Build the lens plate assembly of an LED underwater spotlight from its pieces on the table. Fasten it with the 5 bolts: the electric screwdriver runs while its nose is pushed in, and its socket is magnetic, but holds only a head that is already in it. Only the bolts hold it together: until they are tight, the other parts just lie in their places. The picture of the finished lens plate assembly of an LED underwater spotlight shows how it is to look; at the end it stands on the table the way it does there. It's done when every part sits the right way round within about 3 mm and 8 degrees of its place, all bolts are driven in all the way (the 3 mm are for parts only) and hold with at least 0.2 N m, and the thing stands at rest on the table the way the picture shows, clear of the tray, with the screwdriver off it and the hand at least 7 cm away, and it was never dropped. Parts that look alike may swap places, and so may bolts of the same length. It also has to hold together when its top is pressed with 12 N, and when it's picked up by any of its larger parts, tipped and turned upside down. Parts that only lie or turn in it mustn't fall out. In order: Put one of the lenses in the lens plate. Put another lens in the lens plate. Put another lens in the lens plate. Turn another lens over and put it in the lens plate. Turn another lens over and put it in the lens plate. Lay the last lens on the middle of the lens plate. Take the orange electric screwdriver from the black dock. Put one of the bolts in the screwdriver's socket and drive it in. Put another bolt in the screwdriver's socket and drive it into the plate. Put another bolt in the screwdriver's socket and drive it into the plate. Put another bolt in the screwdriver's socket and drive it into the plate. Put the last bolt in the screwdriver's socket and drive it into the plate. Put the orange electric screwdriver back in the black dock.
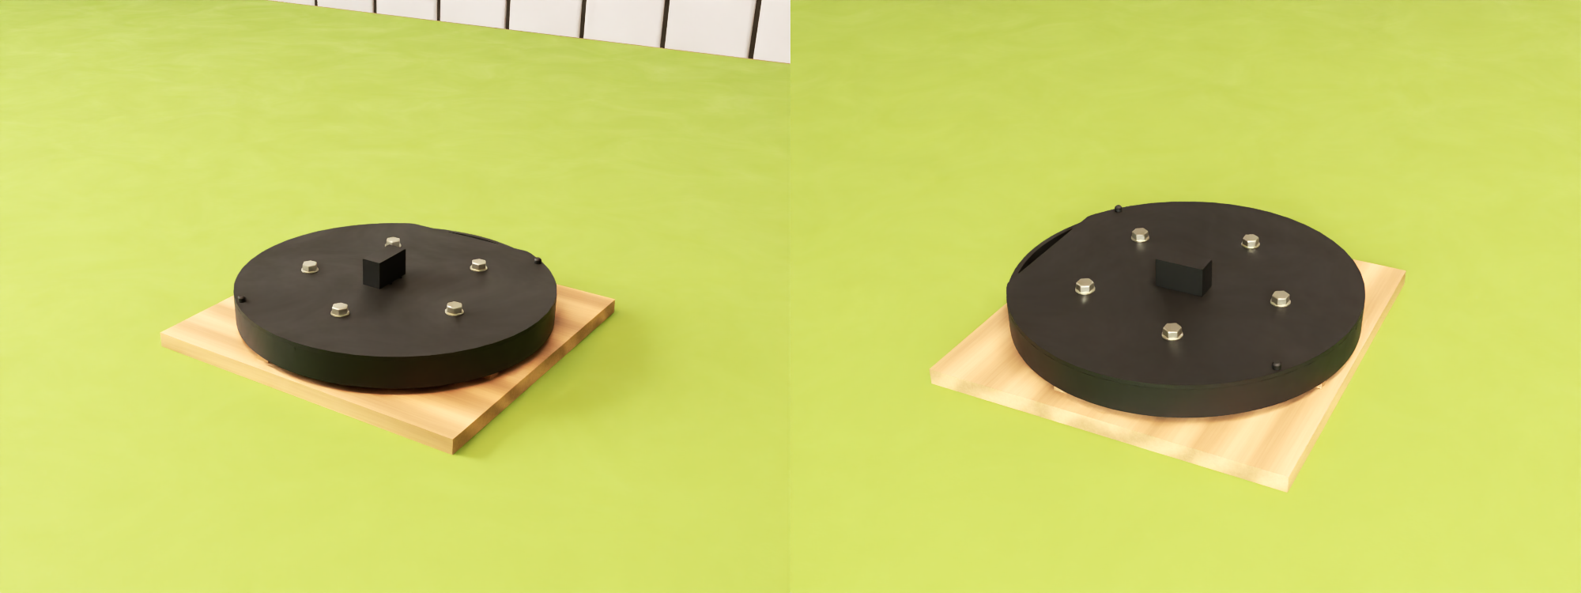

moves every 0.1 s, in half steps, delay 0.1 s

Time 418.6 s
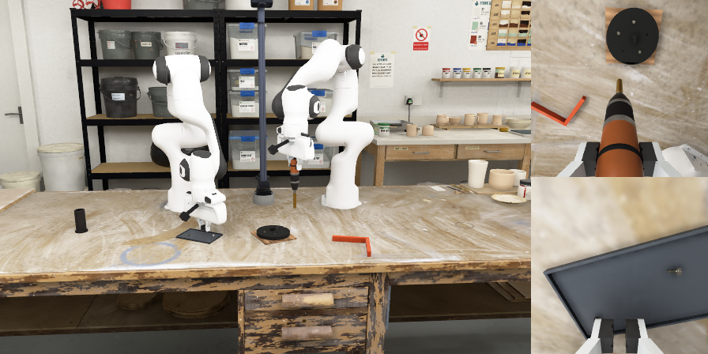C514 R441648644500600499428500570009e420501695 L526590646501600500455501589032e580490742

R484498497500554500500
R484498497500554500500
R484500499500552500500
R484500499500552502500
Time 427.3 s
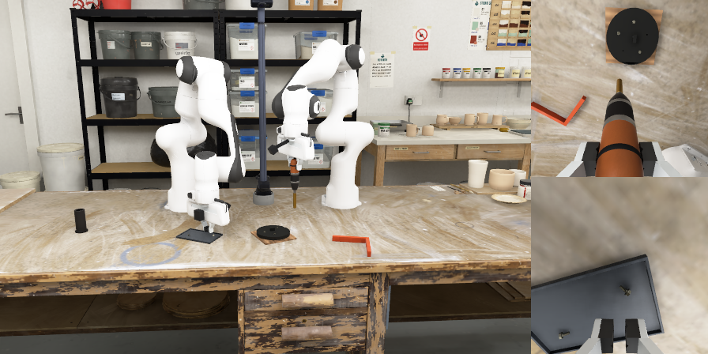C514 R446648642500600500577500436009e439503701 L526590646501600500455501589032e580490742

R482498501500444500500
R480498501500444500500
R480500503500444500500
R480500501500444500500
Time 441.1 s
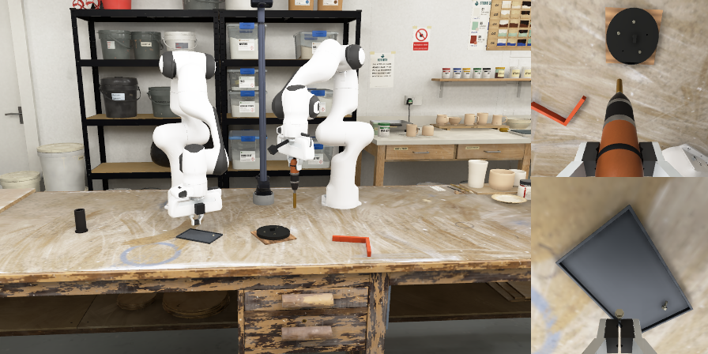C514 R435642643498600504590500544002e424498703 L526590646501600500455501589032e580490742

R524496496508552503500
R524496496510552503500
R526498496512550501500
R526498496514550499500
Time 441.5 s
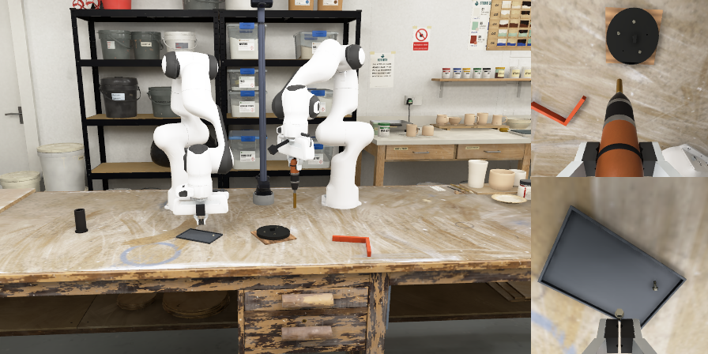C514 R441641641499599511600500507002e427498703 L526590646501600500455501589032e580490742

R528496498516550497500
R528496496518550495500
R530496494518550493500
R530498494521550489500
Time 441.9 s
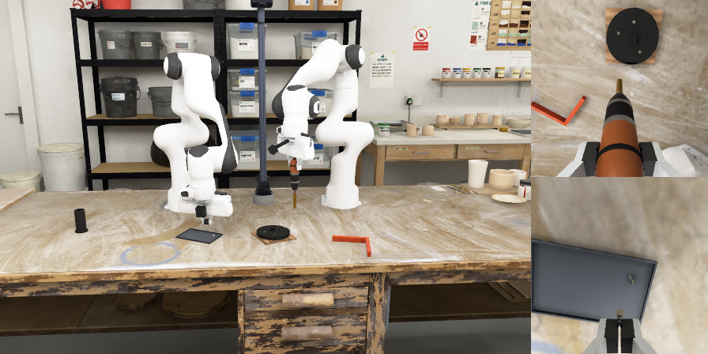C514 R446640641507598521595500470002e428499701 L526590646501600500455501589032e580490742

R532496494521548487500
R533496492523546483500
R535494492523544479500 L494500500
R534492494524542475500 L484502497
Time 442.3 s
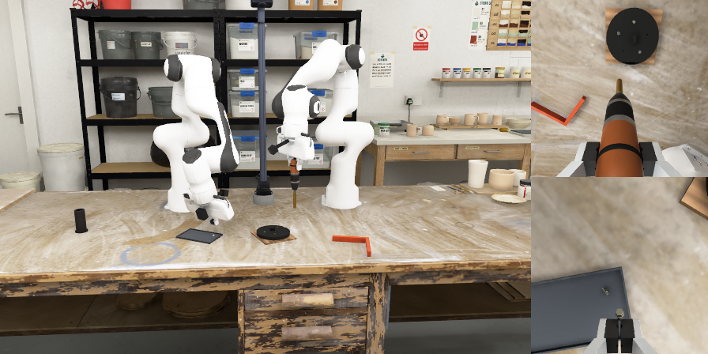C514 R453640639524592530579500438002e429501698 L526590646501600500455501589032e580490742

R536494494524540471500 L464504494
R539494490524538467500 L444506492
R543496491524532463500 L430508492
R541494491525530460500e498524464 L425508489
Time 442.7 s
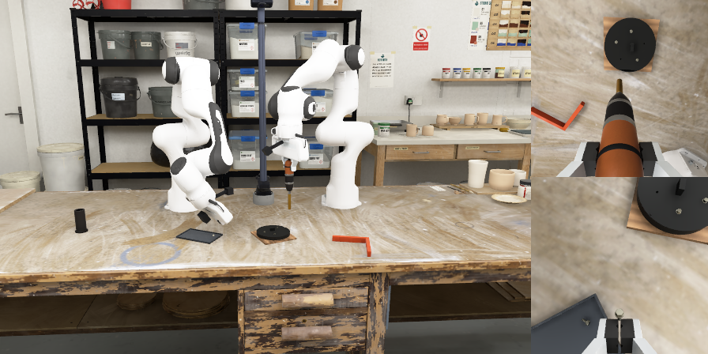C514 R461639638550580534557500418002e428504693 L520591645501600500455501589032e579491737

R541494491523526455500 L423508485
R537492490523522453500 L421508481
R539492492521516451500 L423508481
R541492493519514451500 L427508485
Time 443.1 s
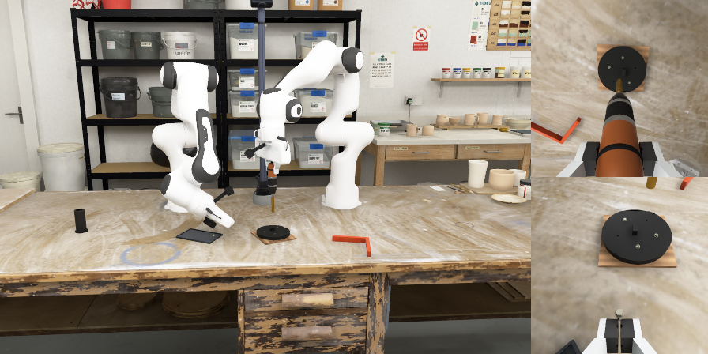C514 R470637636576555534541500409002e427509685 L504593642502600500455501589032e575493725

R546496499515510459500 L443506490
R548502509510506471500 L462504494
R551508515505502482500 L482502497
R549512517
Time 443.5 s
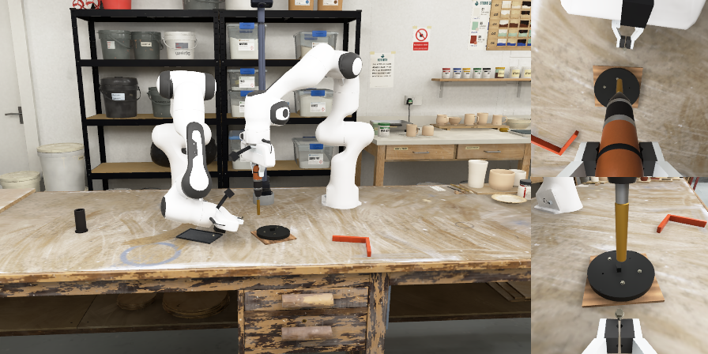C514 R479636635590528533534500406002e426517677 L492594640501600500455501589032e572497715

R543512515
R529508512
R514506505 L500498500
hold
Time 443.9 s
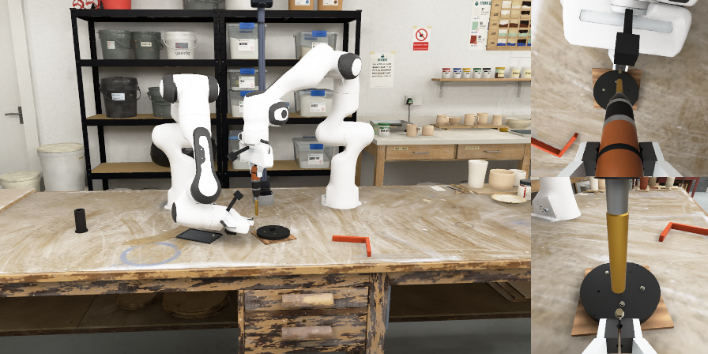C514 R487638638591524533534500406002e429519675 L491595640501600500455501589032e572497715

hold
R500500502500502500500
hold
hold
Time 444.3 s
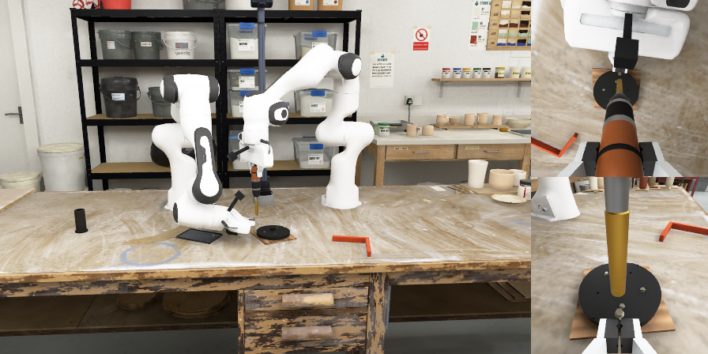C514 R488639639591524532533500406002e429519675 L491595640501600500455501589032e572497715

hold
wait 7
L496498498
L488500495
L486502495
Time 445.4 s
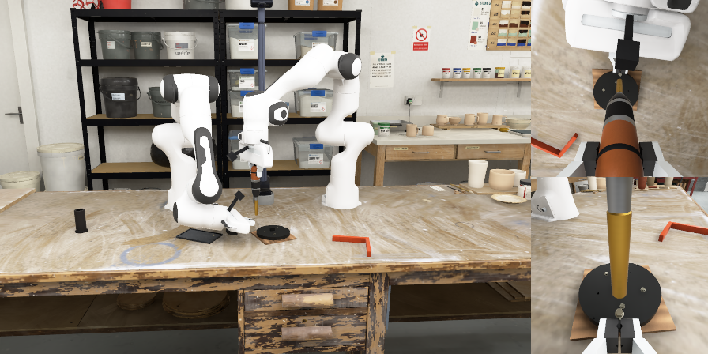C514 R488639639592524532533500406002e429519676 L490595640501600500455501589032e572497715

L486504495
L492502497
R500498500 L496504500
L498502500
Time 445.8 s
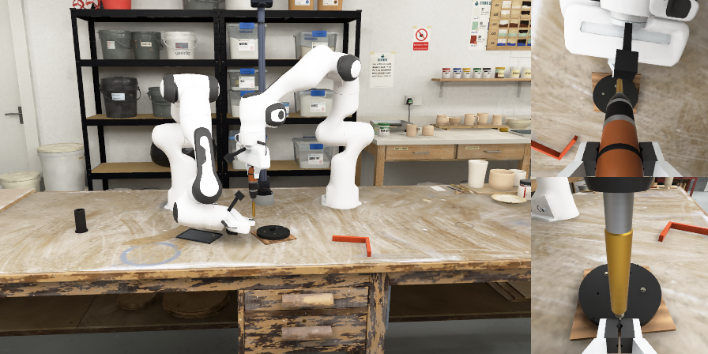C514 R488639639592524532533500406002e429519676 L488596639501600500455501589032e571498712

hold
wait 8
L502500500
hold
L502502500
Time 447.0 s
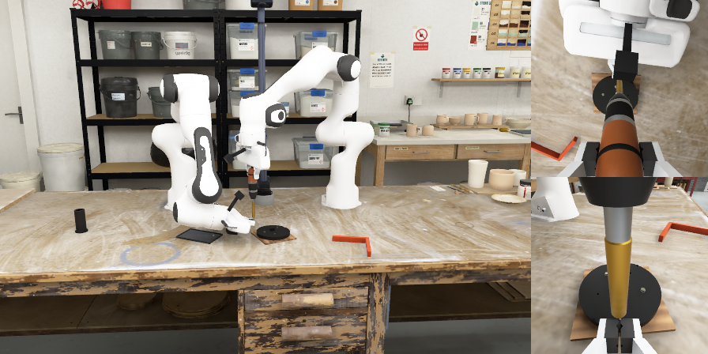C514 R488639639592524532533500406002e429519676 L488596639501600500455501589032e571498712

hold
L502502500
L502502500
hold
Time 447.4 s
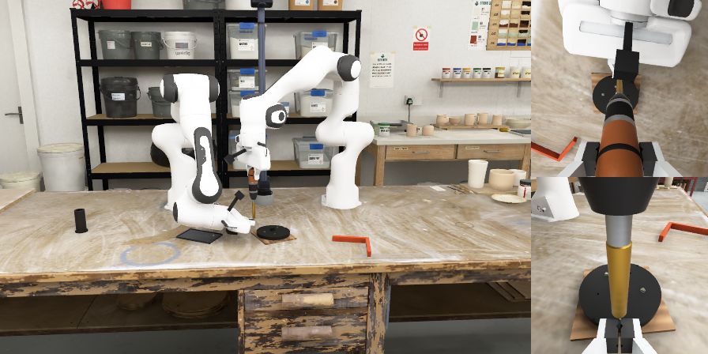C514 R488639639592524532533500406002e429519676 L488597639501600500455501589032e571498712

hold
L500500502
hold
hold
hold
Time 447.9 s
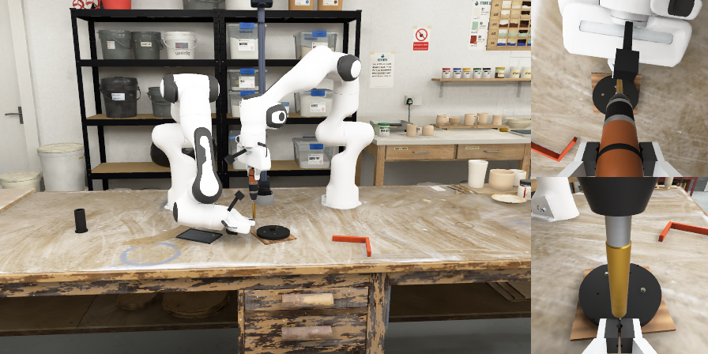C514 R488639639592524532533500406002e429519676 L488597639501600499455501589032e571498712

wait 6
L498500498
L498500498500494500500
L500500498500480500500
L502500500500462500500
L502500498500442500500
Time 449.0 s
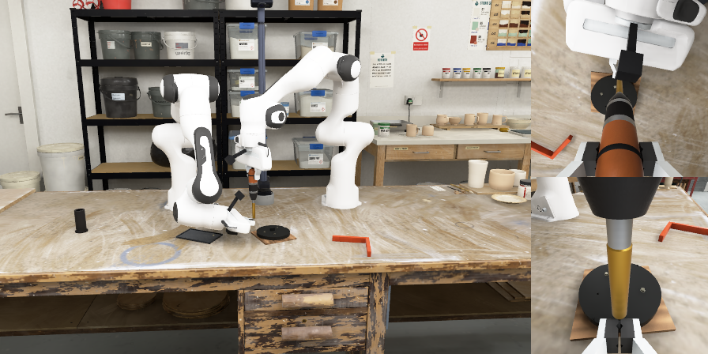C514 R488639639592524532533500406002e429519676 L488597639501600500446501584032e570498712

L500500498500428500500
L500500500500424500500
L500500500500424500500
L500500500500424500500
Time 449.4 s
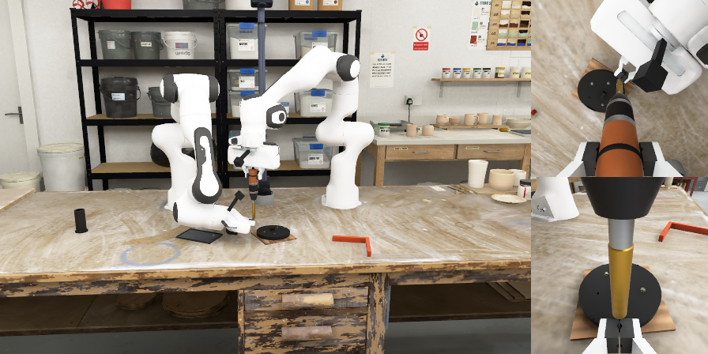C514 R488639639592524532533500406001e429519676 L489597639501600500411501546032e570498712

L500500500500424500500
L500500500500424500500
L500496500500428500500
L500498500500434500500
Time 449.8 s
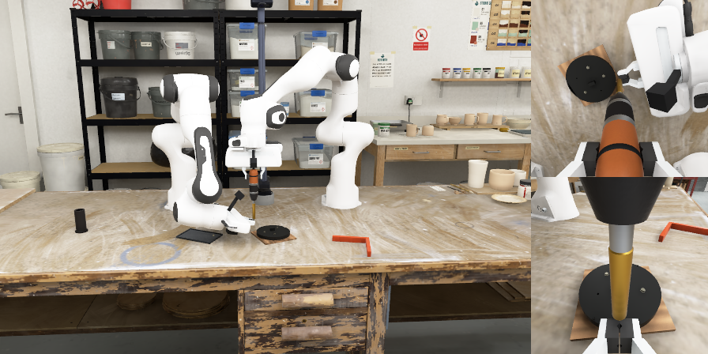C514 R488638639592524532533500406001e429519676 L489597639500600501400500492032e569498713

L500498500500444500500
L498500498500462500500
L498500498500478500500
hold
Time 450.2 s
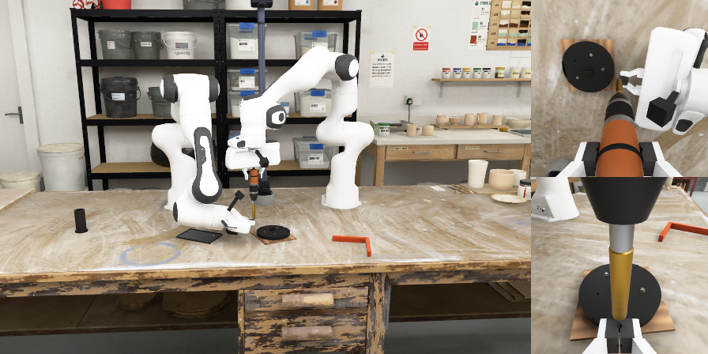C514 R488639639592524532533500406001e429519676 L489597639500600501409501458032e569498713

R500500500 L500500500
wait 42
R500500500500500500514
hold
hold
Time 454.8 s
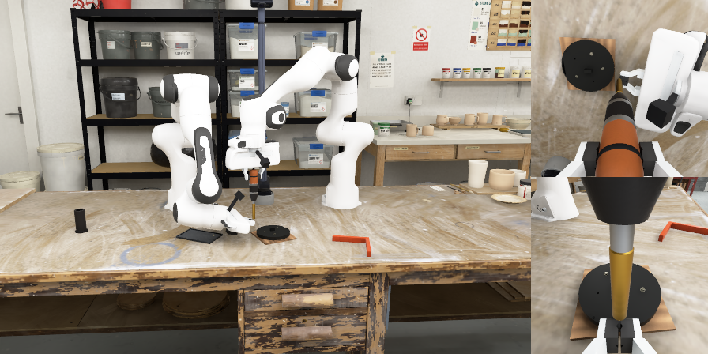C514 R488639639592524532533500406002e429519676 L489598639500600501410501456032e568498713

hold
hold
hold
L500498500500498500500
hold
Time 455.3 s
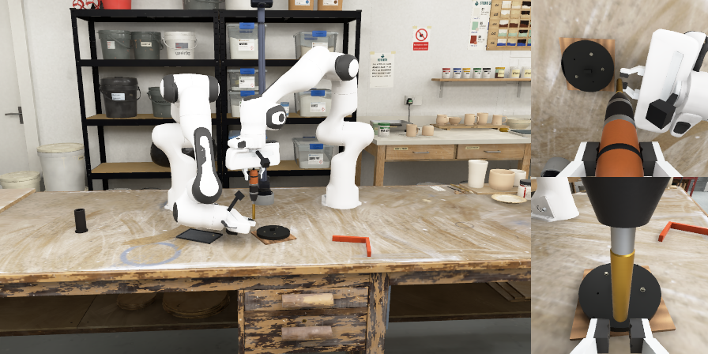C514 R488639639592524532533500406016e429519676 L489598639500600501410500456032e568498713

hold
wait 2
L504498500
L512496503
L524494508
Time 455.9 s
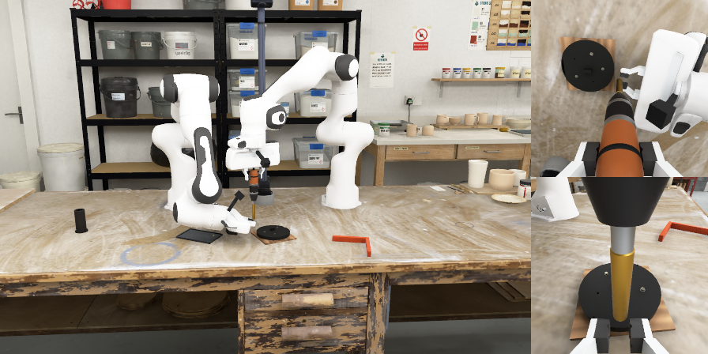C514 R488639639592524532533500406016e429519676 L489598639500600501411500455032e569498713

L535492512
L549496515
L565506514
L575514513
